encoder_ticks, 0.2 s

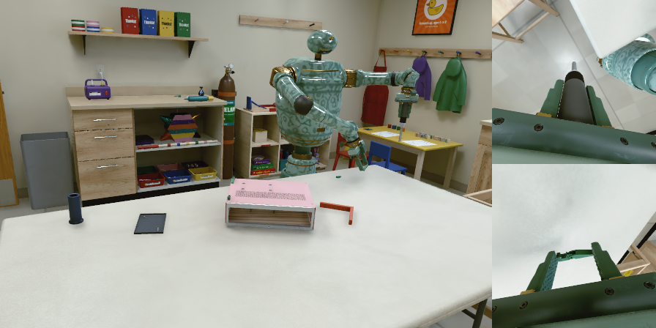R joints 79 15 -111 92 -137 48 -122, 454 47 55, 22 42 -88, -43 85 30, 53. L joints 99 76 -86 118 132 -116 36, 400 364 292, 1 0 -100, -71 -70 -1, 33. Torso joints 345. Base. Camera 1738 -1376 600, -83 47 -30, 48 88 4
2950,2219,789,3093,484,2595,664,53,3177,2908,1068,3390,3552,725,2461,33,345,0,0,2048

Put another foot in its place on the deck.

2904,2285,876,3080,607,2544,710,44,3178,2908,1069,3391,3554,724,2462,0,345,0,0,2048
